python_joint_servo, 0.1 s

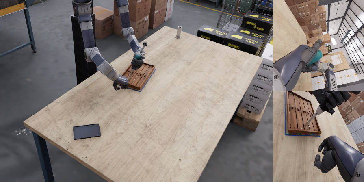R joints 32 40 1 61 37 -102 -87, 519 -358 62, 0 0 -100, 48 88 0, 4, tips 18 33 106, 18 61 108, 6 44 75, -10 40 66, -21 39 60. L joints -23 30 -18 54 136 -35 -13, 507 -238 226, -22 -89 40, -94 30 15, 0, tips 64 -97 78, 21 -40 85, 5 -32 75, -11 -29 67, -29 -49 77. Torso joints 575. Base. Camera 1277 -1450 1115, -40 68 -62, 83 55 7
right.servo_j([0.559, 0.704, 0.022, 1.063, 0.646, -1.773, -1.517])
right.gripper.move(0.004)
right.move_thumb(0.018, 0.033, 0.106)
right.move_index(0.018, 0.061, 0.108)
right.move_middle(0.006, 0.044, 0.075)
right.move_ring(-0.010, 0.040, 0.066)
right.move_little(-0.021, 0.039, 0.060)
left.servo_j([-0.410, 0.518, -0.310, 0.947, 2.365, -0.608, -0.233])
left.gripper.move(0.000)
left.move_thumb(0.064, -0.097, 0.078)
left.move_index(0.021, -0.040, 0.085)
left.move_middle(0.005, -0.032, 0.075)
left.move_ring(-0.011, -0.029, 0.067)
left.move_little(-0.029, -0.049, 0.077)
torso.move(0.575)
base.move(0.000, 0.000, 0.000)

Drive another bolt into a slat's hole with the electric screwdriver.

right.servo_j([0.559, 0.704, 0.022, 1.063, 0.646, -1.773, -1.518])
right.move_thumb(0.017, 0.034, 0.106)
right.move_index(0.018, 0.060, 0.108)
left.servo_j([-0.394, 0.517, -0.329, 0.979, 2.296, -0.608, -0.290])
left.move_thumb(0.065, -0.095, 0.080)
left.move_index(0.022, -0.040, 0.079)
left.move_middle(0.005, -0.034, 0.070)
left.move_ring(-0.011, -0.030, 0.064)
left.move_little(-0.029, -0.050, 0.076)
